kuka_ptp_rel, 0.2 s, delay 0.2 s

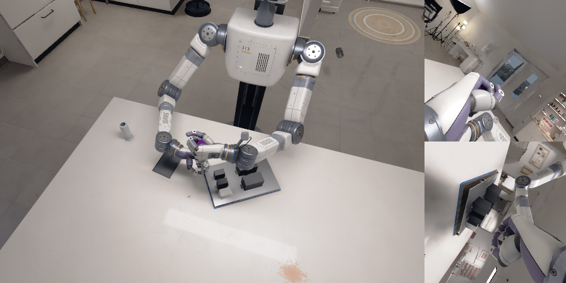R joints 34 29 -33 78 117 -60 -160, 626 -75 878, 73 66 -20, -67 74 1, 0, tips 19 41 106, 19 54 107, 7 45 63, -10 43 56, -22 41 51. L joints 49 3 -32 74 107 -50 17, 588 -140 1092, -48 -88 1, -86 47 -19, 0, tips 36 -65 102, 20 -36 70, 6 -34 71, -9 -29 68, -21 -28 68. Torso joints 653. Base. Camera 1045 81 1784, -54 -16 -83, -30 95 2

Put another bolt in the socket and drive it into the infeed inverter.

R: PTP_REL {A1 0.19, A2 -0.08, A3 0.11, A4 -0.59, A5 0.10, A6 -0.38, A7 -0.27}
L: PTP_REL {A1 0.01, A2 -0.02, A3 0.05, A4 -0.13, A5 0.06, A6 -0.06, A7 -0.09}
